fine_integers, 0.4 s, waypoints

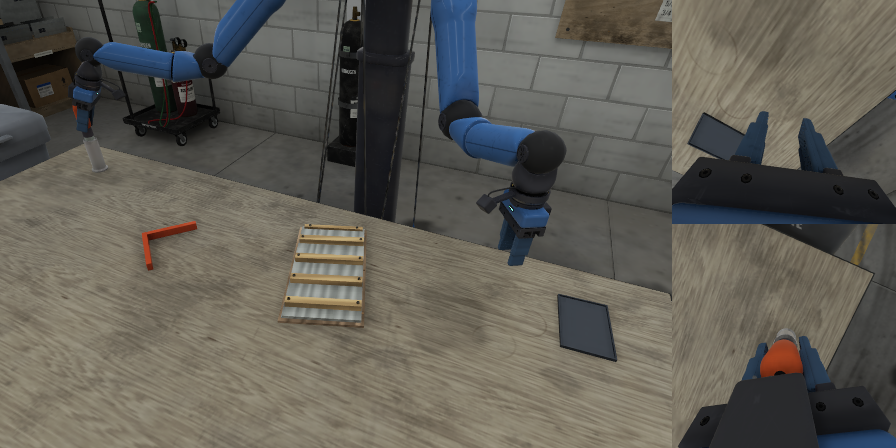R 442 -749 153, 18 -32 -93, -83 -55 3, 39. L 472 497 112, -1 0 -100, -87 -50 0, 40. Base. Camera 1246 461 665, -74 -34 -58, -42 91 1
44203,-74903,15281,25651,-13664,4675,3859,47165,49671,11181,27158,-15772,-105,4011,0,0,0

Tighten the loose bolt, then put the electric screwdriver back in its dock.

44178,-74971,15111,25651,-13664,4672,6359,47182,49651,11193,27163,-15774,-111,4011,-2,-8,-2
